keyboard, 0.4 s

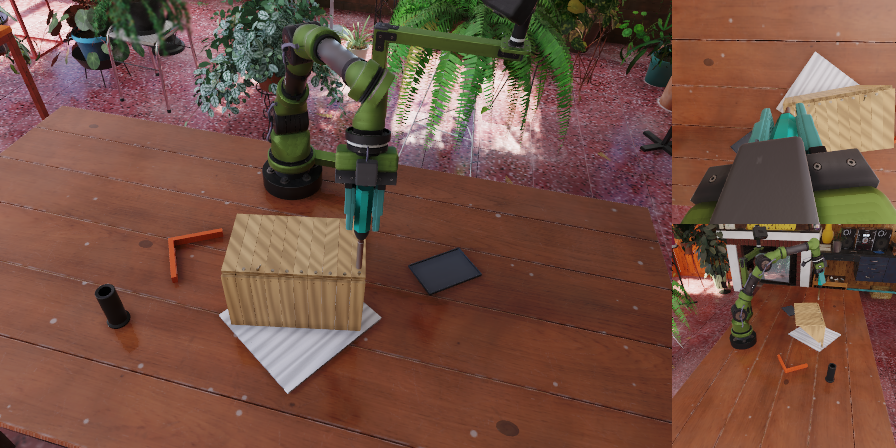R 57 550 575, -1 94 -33, -100 1 5, 32. Camera 887, 2 70 72, 100 -2 0

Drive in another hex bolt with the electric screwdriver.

> d1 x32
